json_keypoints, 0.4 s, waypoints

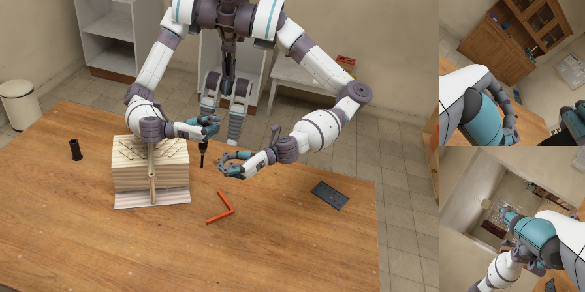R 630 156 421, -76 64 10, 64 76 3, 0, tips 86 116 98, 32 54 87, 7 47 74. L 735 189 316, 4 -98 -19, -99 -5 9, 0, tips 25 -50 133, 28 -65 135, 9 -56 79. Base. Camera 1587 381 1150, -74 -17 -65, -29 95 8
{"right": {"points": [721.9, 79.6, 408.7, 624.0, 148.6, 420.8, 636.9, 163.9, 421.4], "thumb": [86.0, 116.1, 98.5], "index": [31.9, 54.2, 87.0], "middle": [7.1, 46.7, 74.4]}, "left": {"points": [730.5, 306.9, 339.3, 724.8, 188.6, 317.3, 744.7, 189.7, 315.5], "thumb": [24.5, -50.2, 132.9], "index": [27.8, -65.4, 134.8], "middle": [8.9, -55.6, 79.0]}, "base": [0.0, 0.0, 0.000]}

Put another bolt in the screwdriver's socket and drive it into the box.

{"right": {"points": [703.0, 131.3, 419.4, 600.3, 193.0, 430.8, 612.0, 209.2, 431.4], "thumb": [83.9, 117.2, 99.0], "index": [32.1, 55.3, 82.3], "middle": [7.1, 50.2, 70.4]}, "left": {"points": [704.6, 344.1, 309.3, 703.4, 223.7, 306.8, 723.3, 225.2, 306.0], "thumb": [25.2, -53.1, 131.4], "index": [28.6, -62.8, 133.0], "middle": [8.9, -55.4, 79.2]}, "base": [-0.1, -0.4, 0.000]}
